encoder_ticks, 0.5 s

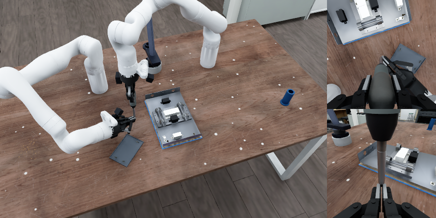R joints -49 76 -55 96 2 67 120, 392 -231 88, -42 80 -42, 89 46 0, 2. L joints 76 53 52 45 -39 94 -114, 381 -210 246, 1 1 -100, 95 -32 1, 34. Camera 1131 -337 1096, -58 21 -78, 32 95 1
1490,2909,1424,3145,2074,2815,3415,2,2912,2652,2637,2558,1610,3122,755,34

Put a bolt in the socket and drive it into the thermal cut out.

1489,2910,1423,3144,2073,2817,3416,0,2902,2632,2574,2574,1662,3091,1063,0
